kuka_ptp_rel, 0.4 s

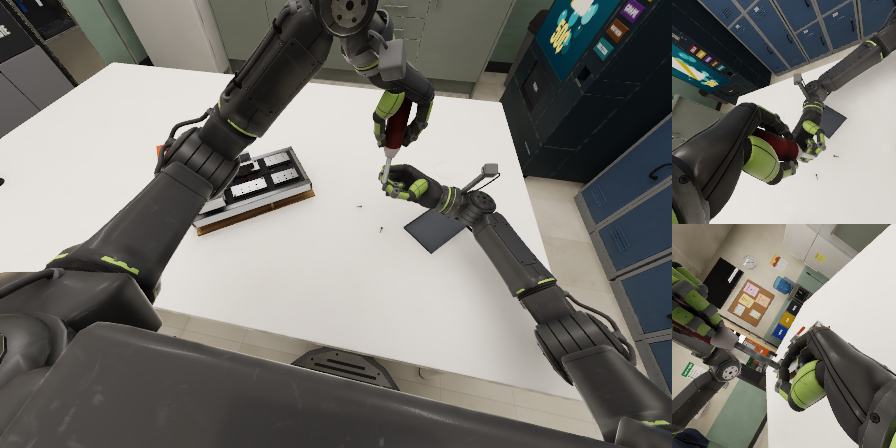R joints 37 24 -42 71 141 -62 -1, 474 -3 157, -57 81 18, 82 57 2, 0, tips 18 41 106, 19 54 108, 6 45 63, -10 43 56, -22 42 51. L joints 73 14 -43 97 67 -98 6, 478 -12 275, 1 3 -100, -49 87 2, 26, tips 15 -22 124, 24 -62 125, 6 -64 125, -10 -43 57, -22 -42 51. Torso joints 359. Base. Head 12 56. Camera 93 14 555, 55 12 -83, 21 -98 0

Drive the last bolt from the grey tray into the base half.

R: PTP_REL {A1 0.04, A2 -0.06, A3 -0.04, A4 0.38, A5 -0.15, A6 0.36, A7 0.29}
L: GRIP(11.8)
